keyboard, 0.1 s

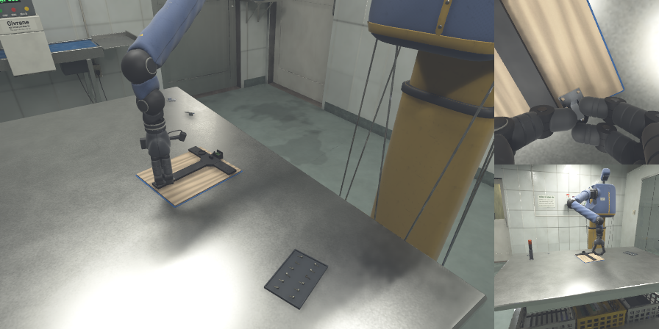R -262 608 862, 1 100 0, 26 0 -96, 0, tips 0 -11 159, 15 11 161, -15 6 158. Base. Camera 669, 0 54 84, 100 0 0

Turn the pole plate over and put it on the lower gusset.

> a12 f3 w5
